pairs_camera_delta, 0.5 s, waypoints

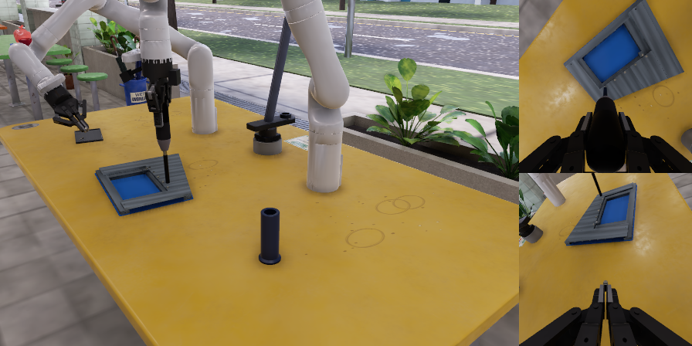R -588 -158 1472, 66 75 -6, -69 58 -43, 2. L -254 -149 1149, -1 92 40, 13 -40 91, 37. Camera 536, 0 -92 -39

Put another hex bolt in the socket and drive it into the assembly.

R: position x=+0 y=+0 z=+0 grip=-2 | L: position x=-1 y=-5 z=-2 rotation rx=+0.0 ry=+0.0 rz=+0.1 grip=-37
